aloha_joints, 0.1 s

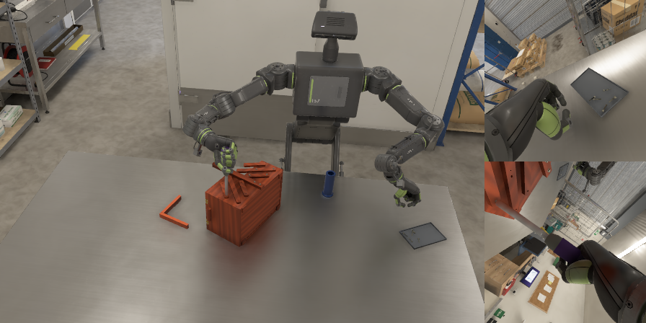R joints 80 46 -47 43 -53 63 26, 715 -374 1119, 98 17 -14, -18 98 -10, 0, tips 35 63 103, 20 37 69, 5 36 68, -9 33 64, -21 38 55. L joints 75 36 -84 83 53 -114 145, 530 296 838, 10 1 -99, 18 -98 0, 1, tips 18 -35 107, 19 -58 107, 6 -44 74, -10 -40 66, -21 -40 59. Torso joints 366. Base. Camera 1960 -254 2090, -80 -5 -60, -7 100 1
[1.312, 0.627, -1.468, 1.456, 0.926, -1.982, 2.530, 0.01, 0.018, -0.035, 0.107, 0.019, -0.058, 0.107, 0.006, -0.044, 0.074, -0.010, -0.040, 0.066, -0.021, -0.040, 0.059, 1.389, 0.799, -0.815, 0.747, -0.934, 1.107, 0.449, 0.00, 0.035, 0.063, 0.103, 0.020, 0.037, 0.069, 0.005, 0.036, 0.068, -0.009, 0.033, 0.064, -0.021, 0.038, 0.055, 0.366, 0.000, 0.000, 0.000]

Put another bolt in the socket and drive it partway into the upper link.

[1.312, 0.625, -1.468, 1.454, 0.926, -1.982, 2.529, 0.01, 0.018, -0.035, 0.107, 0.019, -0.058, 0.107, 0.006, -0.044, 0.074, -0.010, -0.040, 0.067, -0.021, -0.040, 0.058, 1.375, 0.798, -0.809, 0.743, -0.928, 1.103, 0.433, 0.00, 0.034, 0.066, 0.102, 0.021, 0.044, 0.058, 0.005, 0.044, 0.059, -0.010, 0.043, 0.052, -0.021, 0.038, 0.055, 0.366, 0.000, 0.000, 0.000]
